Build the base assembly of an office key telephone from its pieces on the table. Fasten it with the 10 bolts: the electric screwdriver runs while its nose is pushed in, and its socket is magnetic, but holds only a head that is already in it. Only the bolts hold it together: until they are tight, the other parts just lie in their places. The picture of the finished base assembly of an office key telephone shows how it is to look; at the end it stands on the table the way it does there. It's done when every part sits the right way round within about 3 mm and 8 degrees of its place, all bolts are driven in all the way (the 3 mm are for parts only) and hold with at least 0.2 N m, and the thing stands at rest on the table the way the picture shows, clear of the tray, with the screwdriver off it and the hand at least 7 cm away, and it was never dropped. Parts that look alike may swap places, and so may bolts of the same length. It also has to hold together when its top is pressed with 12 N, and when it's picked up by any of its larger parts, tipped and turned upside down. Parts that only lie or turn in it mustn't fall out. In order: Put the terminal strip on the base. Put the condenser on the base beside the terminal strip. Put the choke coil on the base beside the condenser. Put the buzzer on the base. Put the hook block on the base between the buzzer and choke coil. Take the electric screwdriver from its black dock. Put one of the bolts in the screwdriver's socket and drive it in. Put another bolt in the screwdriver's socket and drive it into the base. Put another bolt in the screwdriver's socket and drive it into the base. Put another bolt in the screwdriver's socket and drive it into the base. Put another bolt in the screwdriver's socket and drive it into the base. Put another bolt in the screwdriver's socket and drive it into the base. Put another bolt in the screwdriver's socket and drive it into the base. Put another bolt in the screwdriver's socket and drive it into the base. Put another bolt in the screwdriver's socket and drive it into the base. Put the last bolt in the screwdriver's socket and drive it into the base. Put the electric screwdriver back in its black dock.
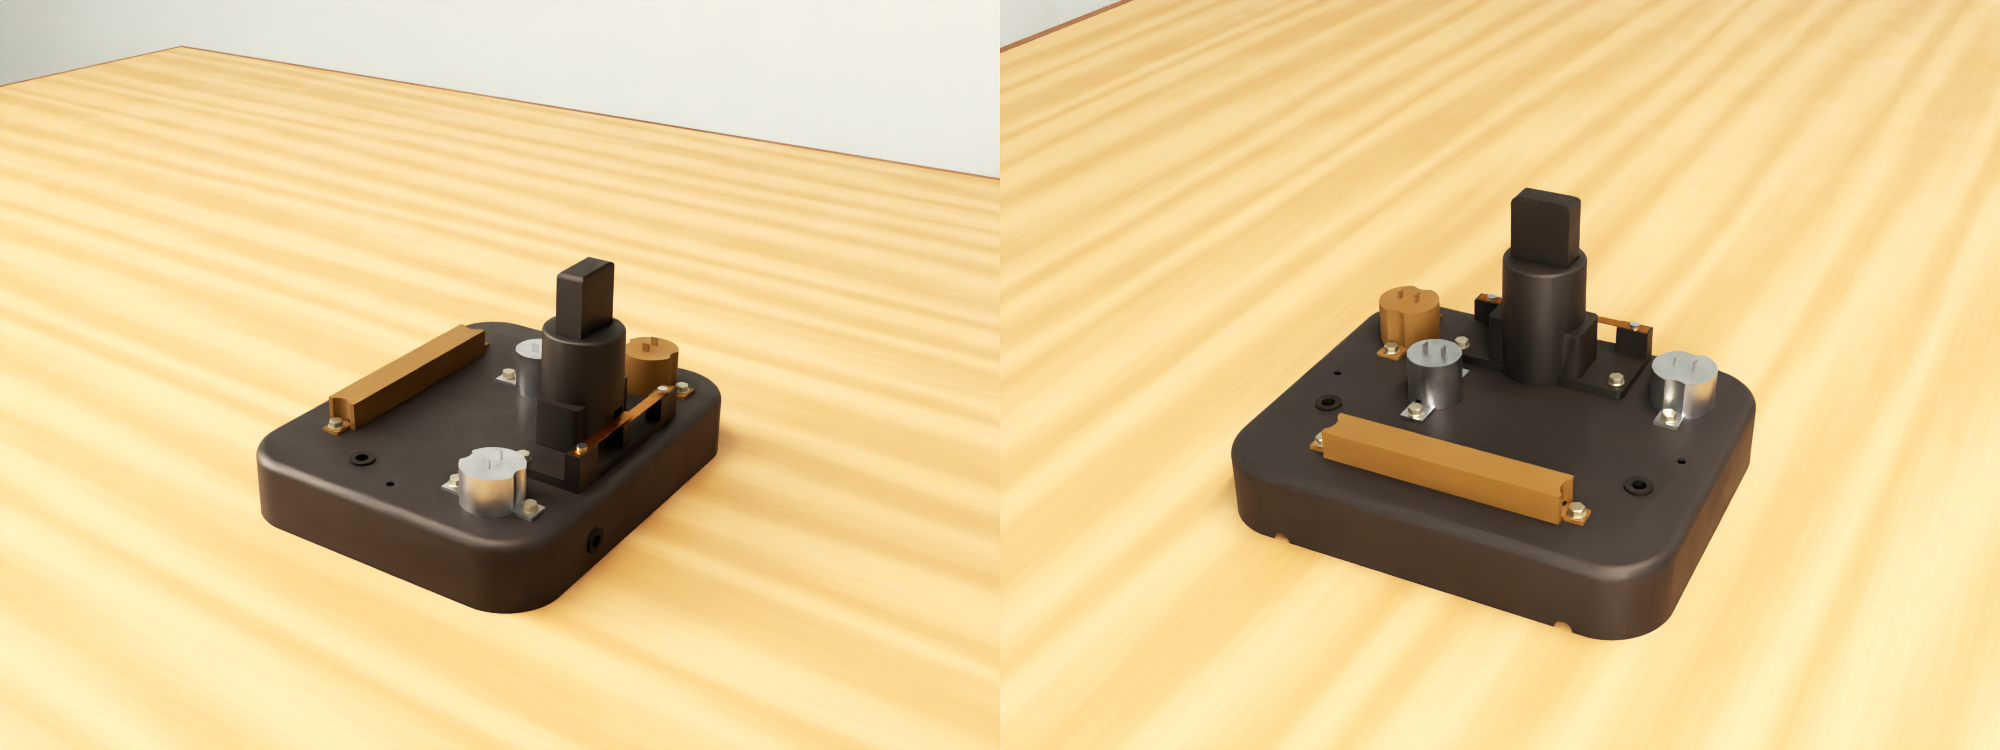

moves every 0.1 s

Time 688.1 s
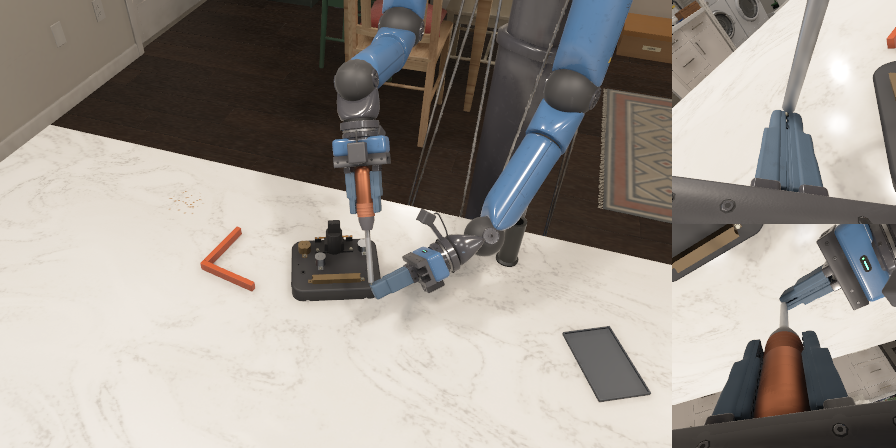C542 R516674450507580440597480485032e539636560 L519703428410524462483560578001e614639496

R500501500498483512500
R500501500498483512500
R501500500498483512500
R501500500498483513500
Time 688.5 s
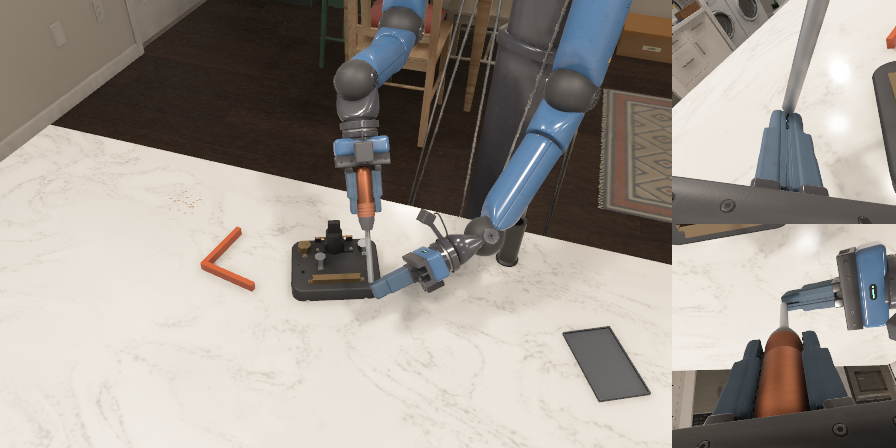C542 R516674450508580440599501513032e539636560 L519703428410524462483560578001e614639496

R501500500498483512500
R501500500498483512500
R501500499499483512500
R501500499499483512500
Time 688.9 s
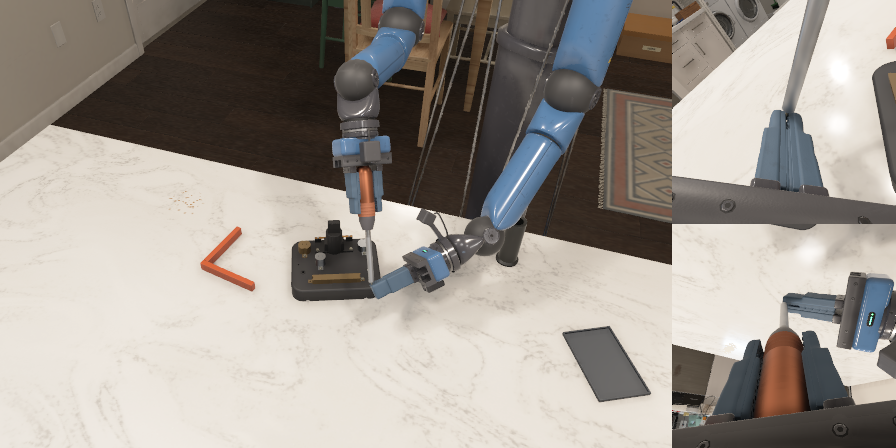C542 R516674450507580440591519537032e539636560 L519703428410523462483560578001e614639496

R500500500498483512500
R500500500498488508500
R500501500499495503500
R501501500500499501500
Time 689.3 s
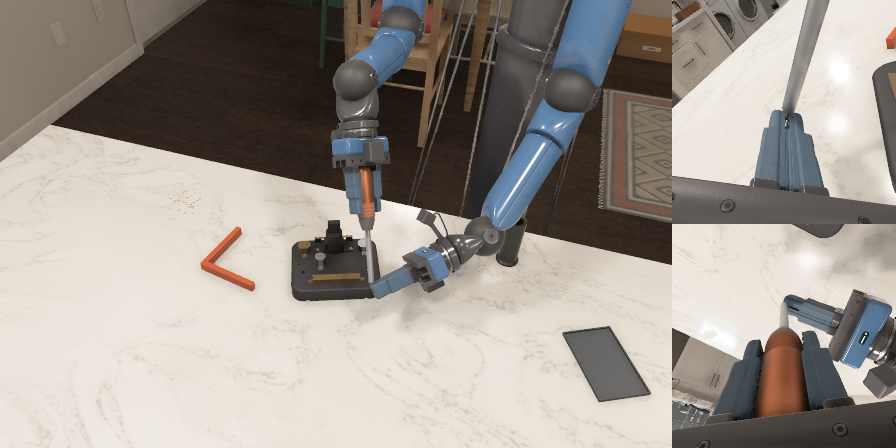C542 R516674450508580440580531551032e539636560 L519703428410523462483560578001e614639496

hold
hold
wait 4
L500499501500500500515
L500499501500500500508
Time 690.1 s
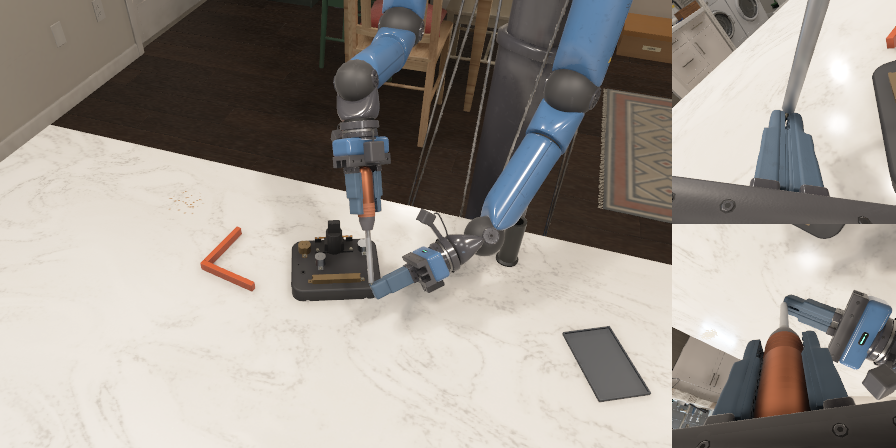C542 R516674450507580440580531551032e539636560 L519703428410524462483560578001e614639496

hold
hold
hold
R500498500
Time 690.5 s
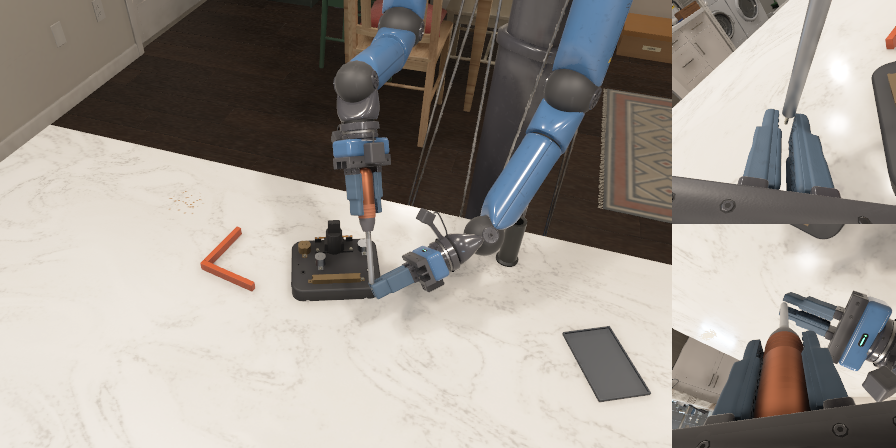C542 R516675450508580440580531552032e539636560 L519703428410524462483560578009e614639496

hold
hold
hold
hold
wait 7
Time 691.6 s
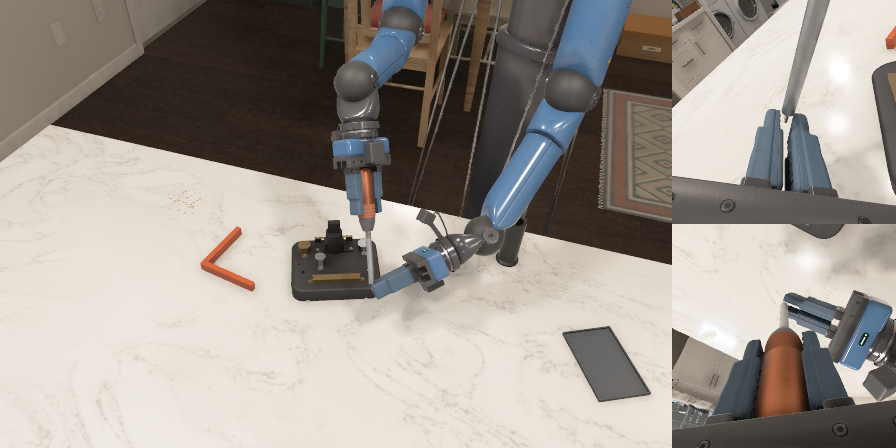C542 R516674450508580440580531551032e539636560 L519703428410524462483560578009e614639496

hold
hold
hold
hold
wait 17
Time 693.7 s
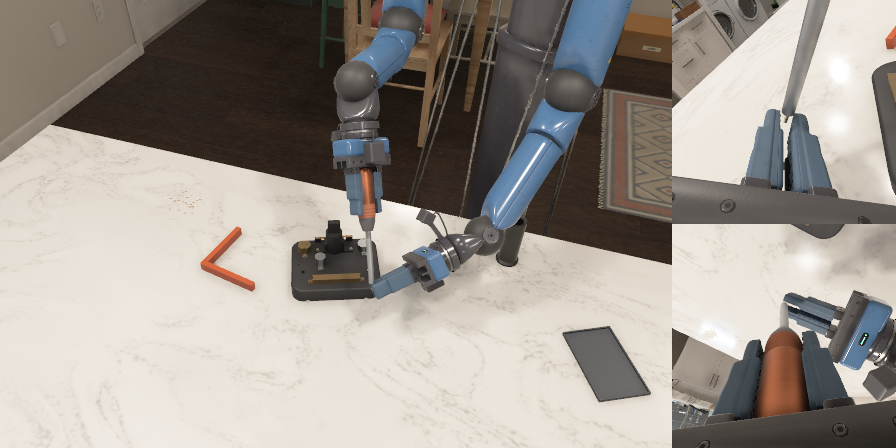C542 R516674450508580440580531551032e539636560 L519703428410524462483560578009e614639496

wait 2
R500498501 L501500500
R500496502 L502501499
R498495503501500500500 L503504498498501499500
R494494503504500500500 L503506497495502495500
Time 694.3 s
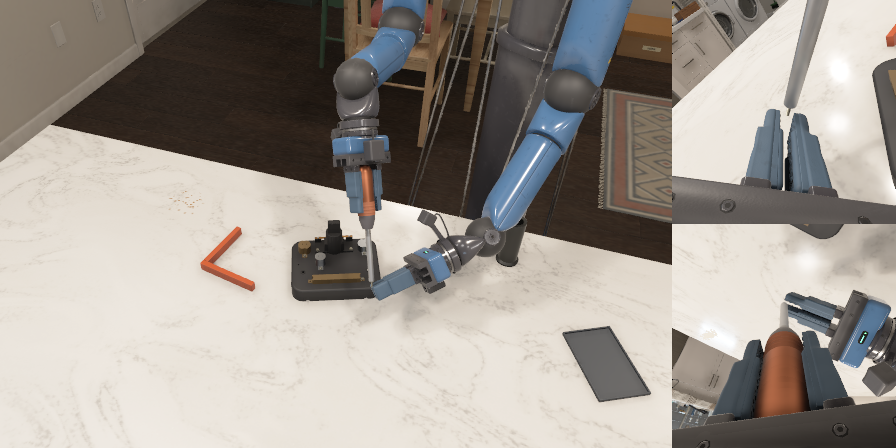C542 R516673451508580441580531552032e539636560 L520704428410524463484561578009e613639496

R488496502508500501500 L503507497491503489500
R480501501514500502500 L503507498486506482500
R473505499518500503500 L503506499483508478500
R471506498520500503500 L502504500483509479500
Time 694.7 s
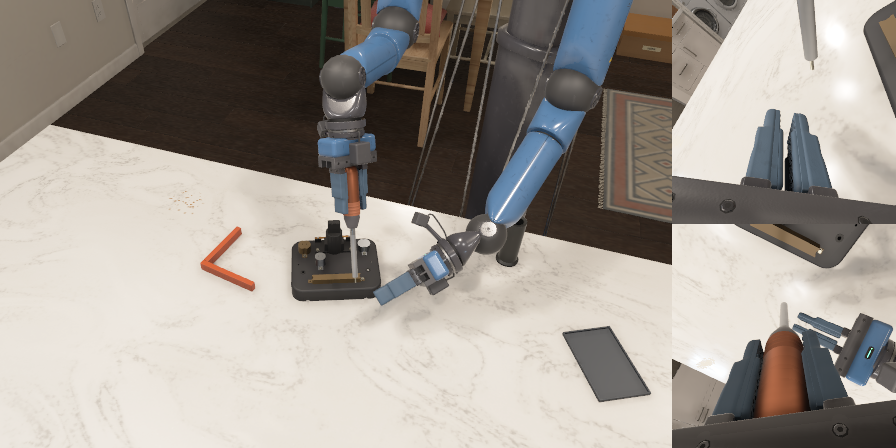C542 R508674451505590458579522557032e534632549 L521707427415538464506576565009e615639497

R472507498520500503500 L502503501484510479500
R473507498518500503500 L502503501484511479500
R474507499516500502500 L502503501484512479500
R476507500515500502500 L502503501484514479500
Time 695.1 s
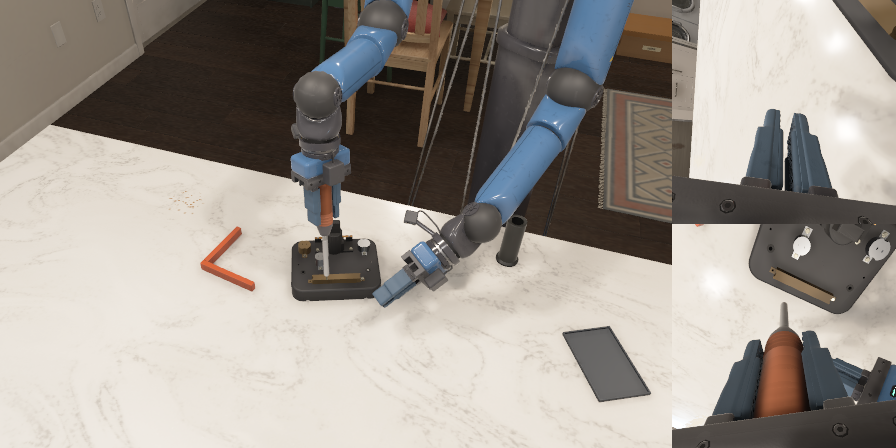C542 R495678450503599485579507561032e525622532 L522708427423554466540582541009e616639498

R481508500513500502500 L503503501484517476500
R488510499509500502500 L503503501483520473500
R494508499504500501500 L503503500483522473500
R498505500 L503503500485524473500
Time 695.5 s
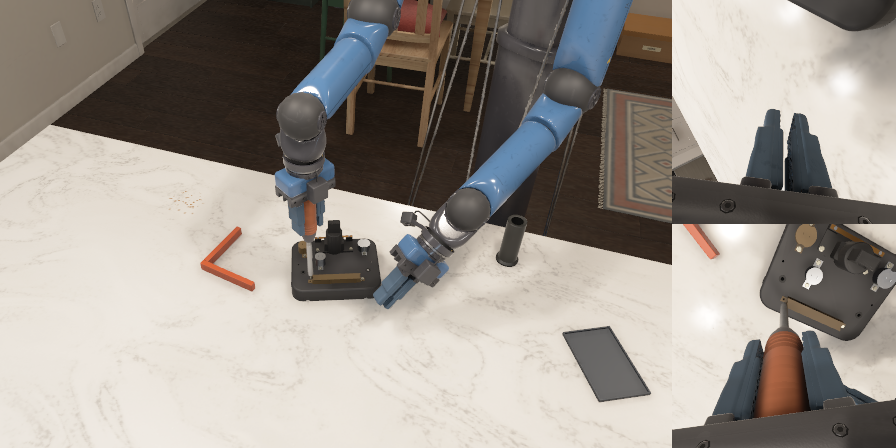C542 R489683450501600500579500562032e521613523 L523710427438573470575566504009e614639497

L504502501486526473500
L504503502488527474500
R501499501 L503502501491528475500
L504502501492529475500
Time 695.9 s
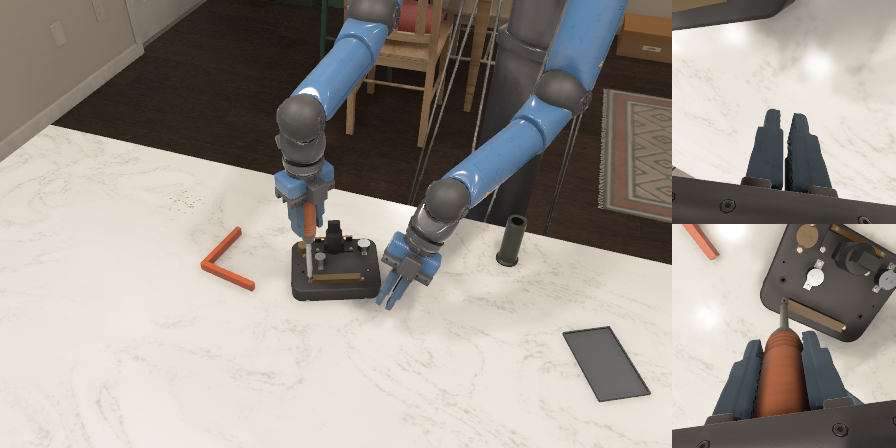C542 R489683450500600499579500562032e521613523 L525711428459588476587530460009e607638492

L504502501494528478500
L503501502497526481500
L503500502499519485500
L503499501499512490500
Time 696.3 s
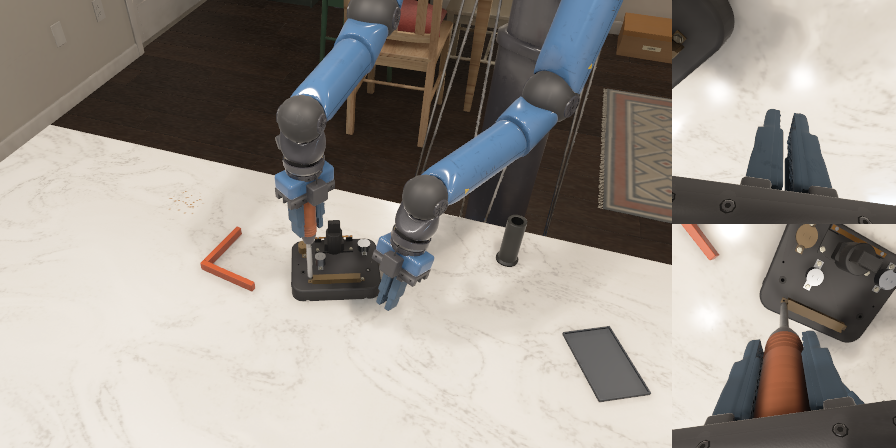C542 R489683450500600499579500562032e521613523 L526711428476595482572505430009e600636487

L502500501499506496500
L501500500500502499500
hold
L500499500
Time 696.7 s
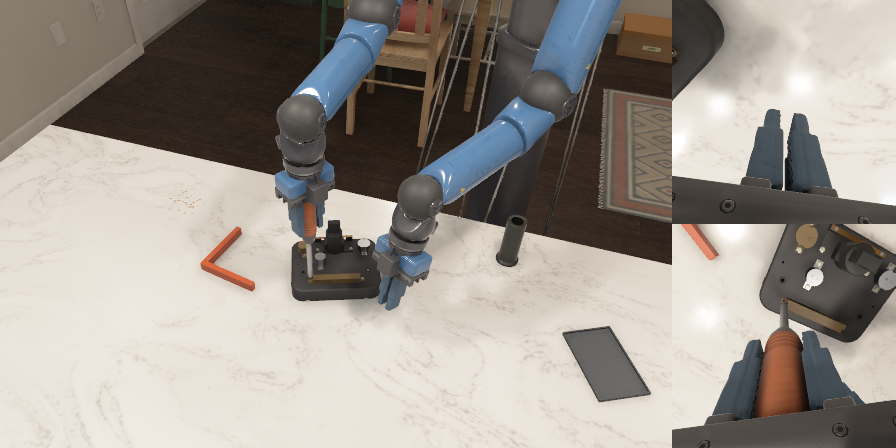C542 R489683450501600499579500562032e521613523 L527711428481597483566500425009e599636486

hold
hold
hold
hold
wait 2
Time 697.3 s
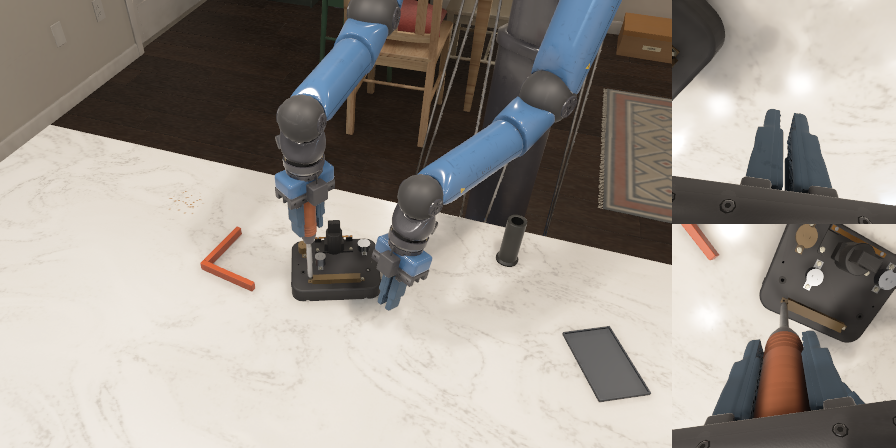C542 R489683450501600499579500562032e521613523 L527711428481597483566500425009e599636486

hold
hold
hold
hold
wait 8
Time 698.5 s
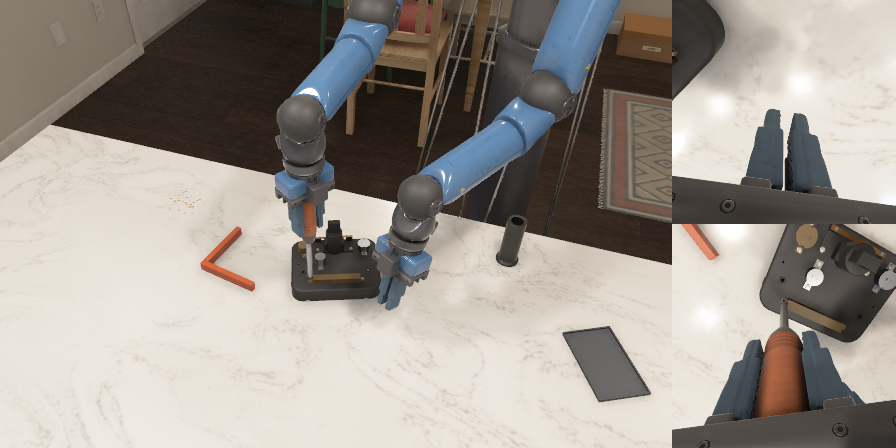C542 R489683450501600499579500562032e521613523 L527711428481597483566500425009e599636486

hold
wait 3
R500500501
R500502502
R499503501
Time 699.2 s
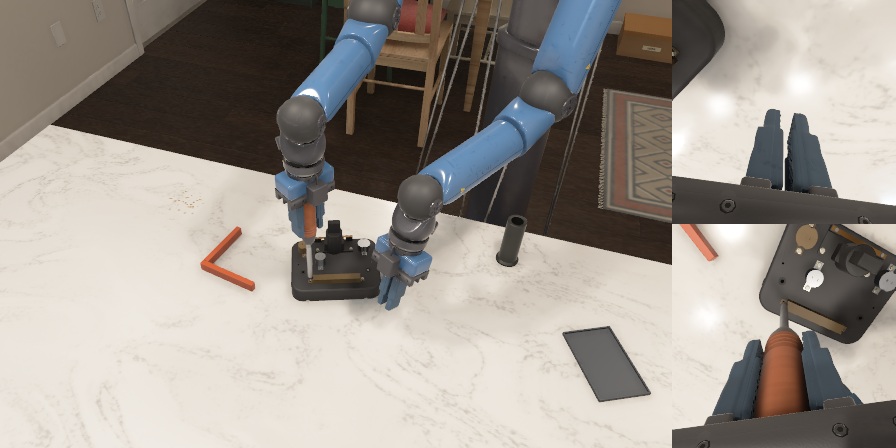C542 R489684450501600499579500562032e521613523 L527711428481597483566500425009e599636486

R499502500
R500501500
R501501501
hold
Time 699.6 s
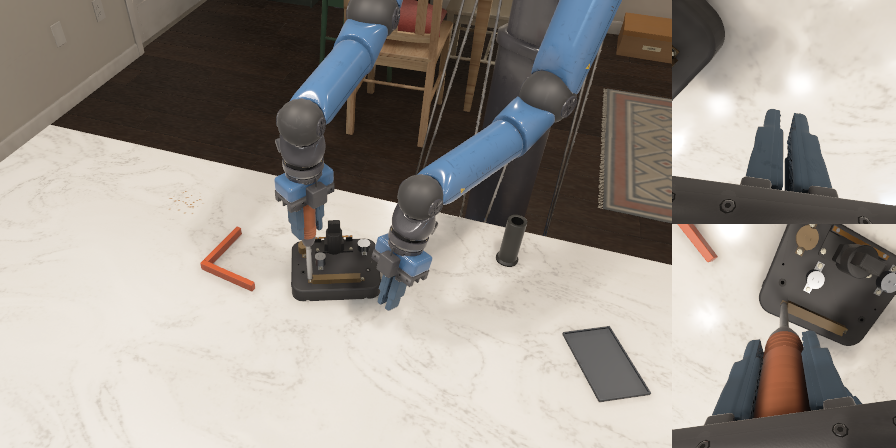C542 R489685451501600499579500562032e521613523 L526711428481597483566500425009e599636486

R502500500
R502499500501500500500
R500498501
R499498501
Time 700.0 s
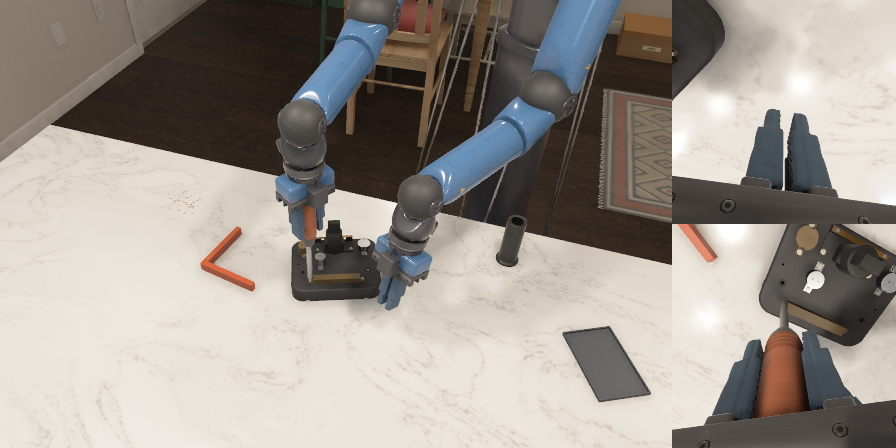C542 R489685450500600500579500562032e521613523 L527711428481597483566500425009e599636486

R498499501
R499499500
R500499499
R501499499
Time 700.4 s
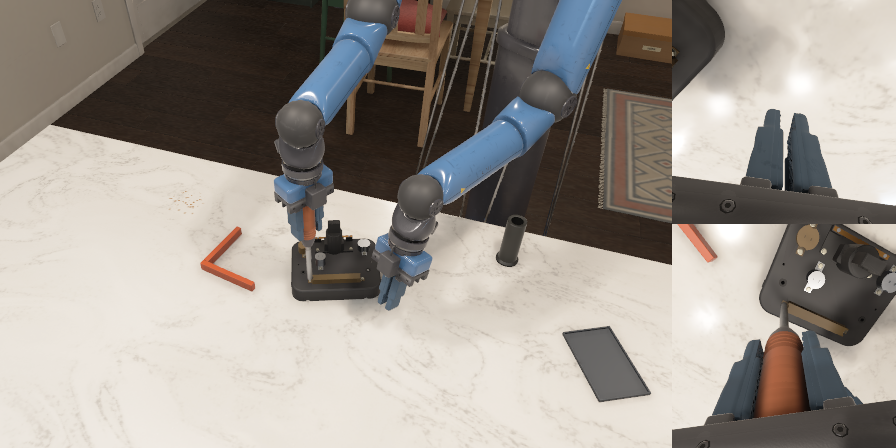C542 R489686450501600500579500562032e520612522 L527711428481597483566500425009e599636486

R502499499
R501499500
R501499501
hold
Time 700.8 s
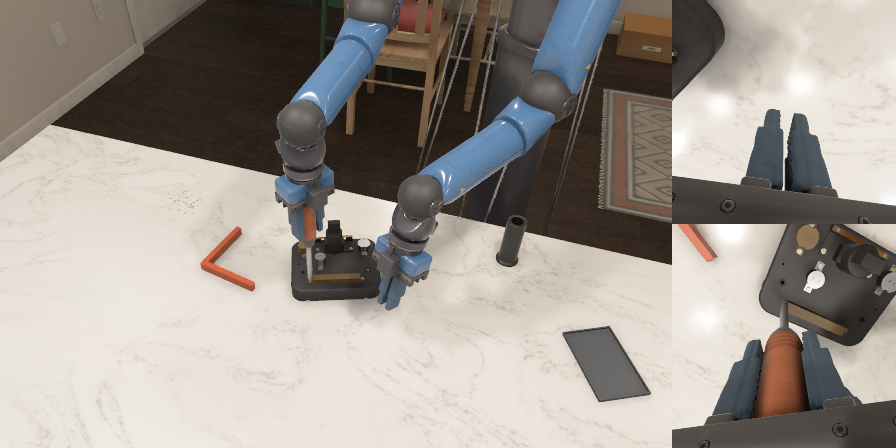C542 R489686450500600500579500562032e520612522 L527711428481597483566500425009e599636486

hold
R500499501
hold
hold
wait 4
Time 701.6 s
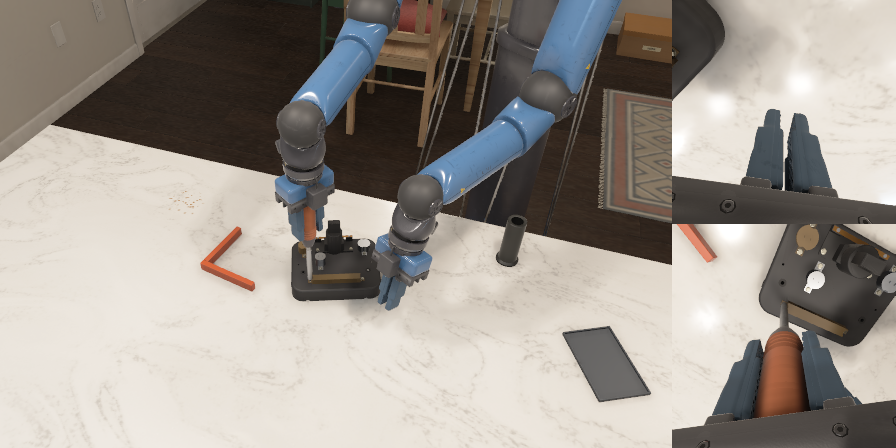C542 R489686450500600500579500562032e521612522 L527711428481597483566500425009e599636486

R501499500 L499499502500499501491
R501501500 L497499506501496504500
R500503501 L494499511503492509500
R500504501 L490498518505487516500
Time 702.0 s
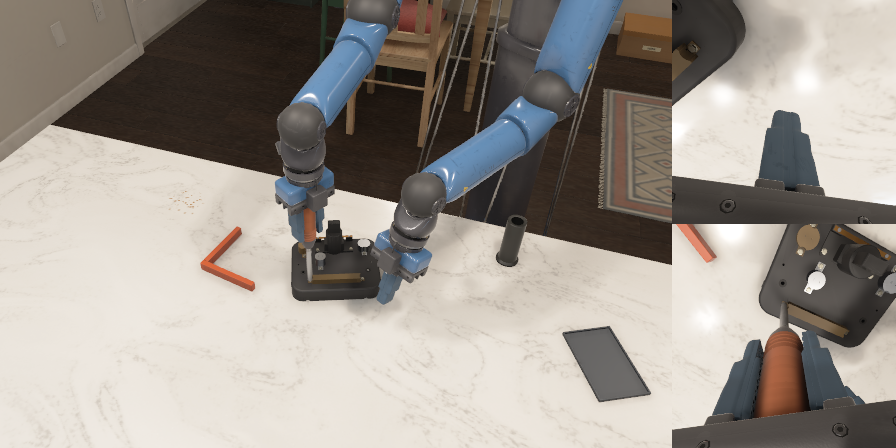C542 R489687450500600500579500562032e520612522 L524711431473595484572509431000e601636488

R500504501 L486497524508483522500
R500505501 L483498529512480526500
L482499531515479528500
R500504501 L481500532517480529500
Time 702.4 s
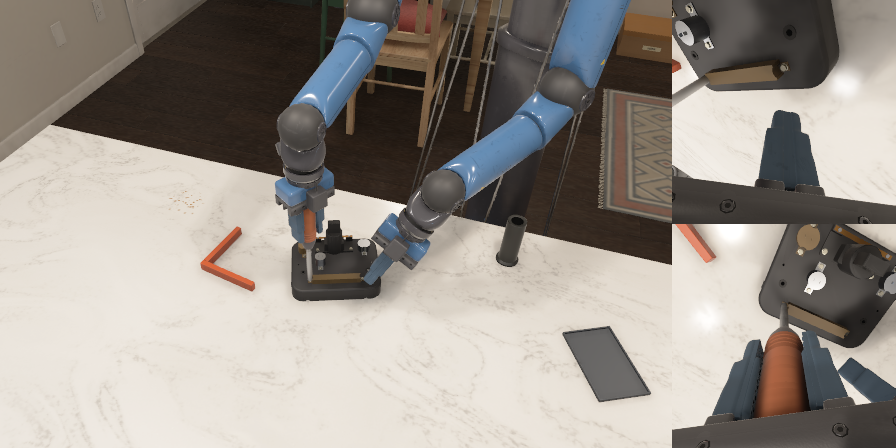C542 R489687450500600500579500562032e520611522 L517710444443581488577549460000e611638495

L482502532518481528500
R501504501 L485503529518485524500
L487503525517488522500
L489503520515490519500
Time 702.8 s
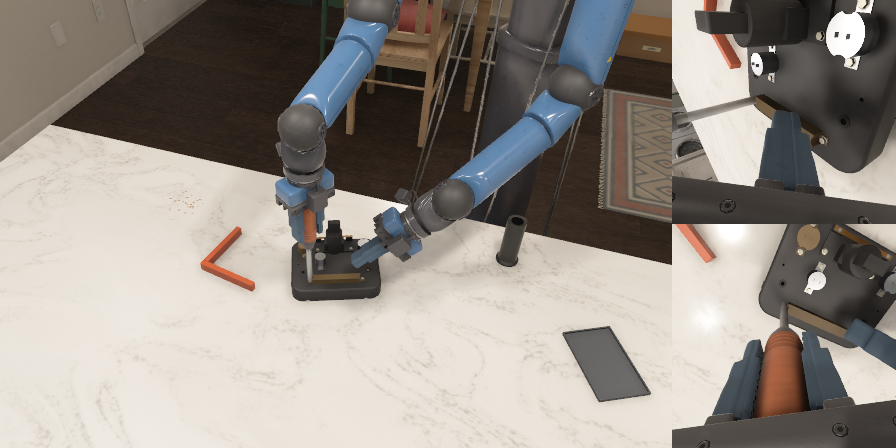C542 R489687450500600500579500562032e520611522 L511712457420559492560580493000e616639500

R500504501 L491505516513492515500
R500505501 L492507513511494512500
L494509508507497508500
L496510502503499504500
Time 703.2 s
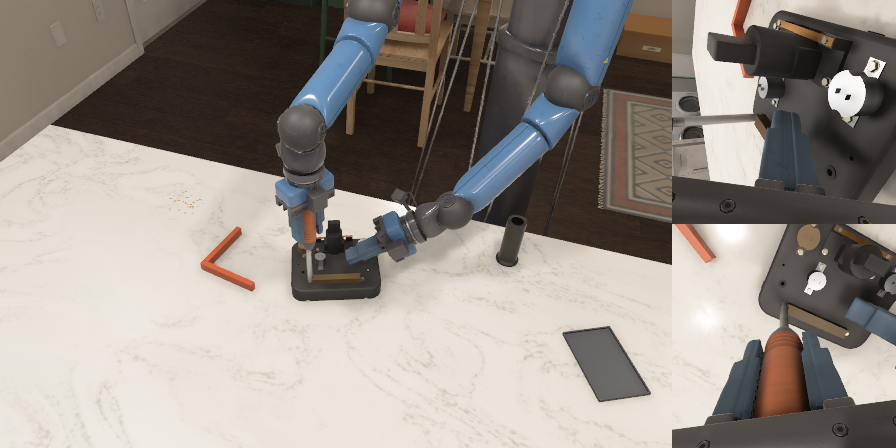C542 R489688450500600500579500562032e520611521 L508715461413548493548588508000e615639499

L498510500
L499509500
L499506499
L500504500
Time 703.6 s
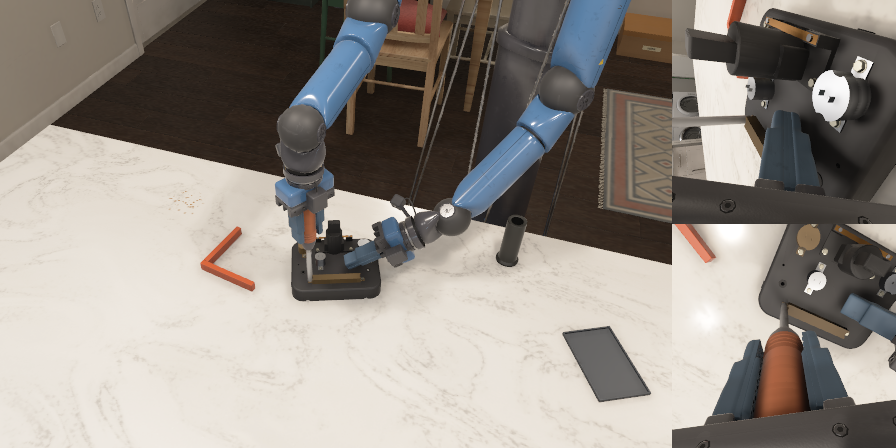C542 R489688450500600500579500562032e520611521 L508718461412547493546588509000e611639497

R501504501
hold
hold
hold
